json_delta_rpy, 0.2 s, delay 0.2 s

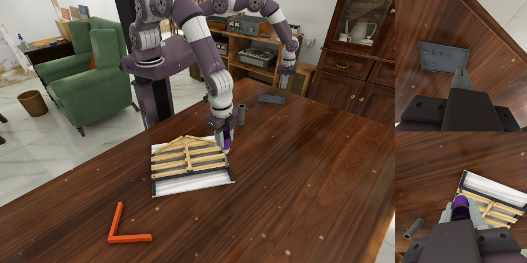R 515 -340 932, 6 9 -99, -30 -95 -10, 35. L 559 315 855, 3 -1 -100, 98 19 3, 2. Base. Camera 753 -846 1423, -44 64 -63, 84 53 -5

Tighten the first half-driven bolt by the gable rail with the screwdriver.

{"right": {"position": {"x": -8.1, "y": -17.2, "z": -5.4}, "rotation": {"roll": 6.0, "pitch": -3.1, "yaw": -0.2}, "grip": 0.00}, "left": {"position": {"x": -8.8, "y": -47.0, "z": 6.0}, "rotation": {"roll": -6.1, "pitch": -3.3, "yaw": -1.1}, "grip": 0.00}}
